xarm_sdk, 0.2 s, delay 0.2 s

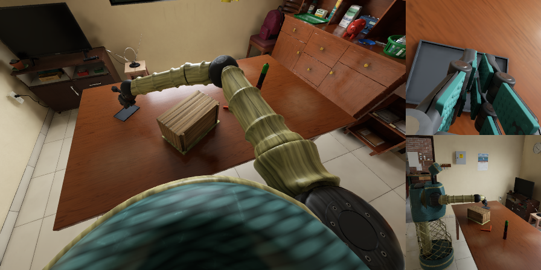R 923 261 71, 49 44 -75, 66 -75 -1, 6. Base. Head -17 54. Camera 121 -21 684, 56 -17 -81, -28 -96 0
arm.set_servo_cartesian([923.2, 261.3, 71.0, -179.5, -41.3, 40.9])
arm.set_gripper_position(48)
base.move(0.0, 0.0, 0.0)
head.move(-16.5, 54.0)

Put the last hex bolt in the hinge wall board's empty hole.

arm.set_servo_cartesian([908.7, 213.9, 142.6, -179.7, -31.0, 28.5])
arm.set_gripper_position(46)
